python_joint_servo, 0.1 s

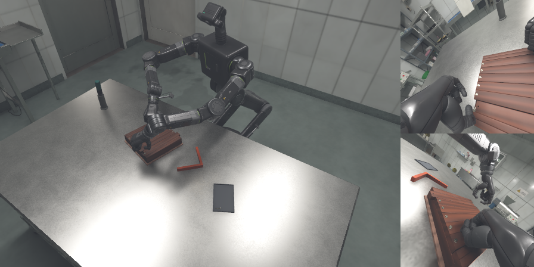R joints 82 24 -88 92 46 -32 35, 572 75 36, 22 28 -93, 60 72 36, 0, tips 34 68 98, 21 43 63, 5 40 64, -10 38 59, -22 37 55. L joints 84 21 -47 38 74 -70 -38, 722 221 76, 0 0 -100, -72 69 0, 11, tips 18 -29 106, 18 -66 107, 6 -43 74, -10 -40 66, -21 -39 59. Torso joints 187. Base. Camera 1043 1152 1059, -43 -59 -68, -81 59 1
right.servo_j([1.433, 0.417, -1.538, 1.605, 0.796, -0.563, 0.619])
right.gripper.move(0.000)
right.move_thumb(0.034, 0.068, 0.098)
right.move_index(0.021, 0.043, 0.063)
right.move_middle(0.005, 0.040, 0.064)
right.move_ring(-0.010, 0.038, 0.059)
right.move_little(-0.022, 0.037, 0.055)
left.servo_j([1.467, 0.371, -0.816, 0.658, 1.285, -1.229, -0.671])
left.gripper.move(0.011)
left.move_thumb(0.018, -0.029, 0.106)
left.move_index(0.018, -0.066, 0.107)
left.move_middle(0.006, -0.043, 0.074)
left.move_ring(-0.010, -0.040, 0.066)
left.move_little(-0.021, -0.039, 0.059)
torso.move(0.187)
base.move(0.000, 0.000, 0.000)

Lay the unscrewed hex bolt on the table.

right.servo_j([1.408, 0.412, -1.547, 1.592, 0.760, -0.563, 0.623])
right.move_thumb(0.032, 0.056, 0.107)
right.move_index(0.021, 0.042, 0.064)
left.servo_j([1.439, 0.411, -0.834, 0.772, 1.215, -1.195, -0.466])
left.gripper.move(0.010)
torso.move(0.186)
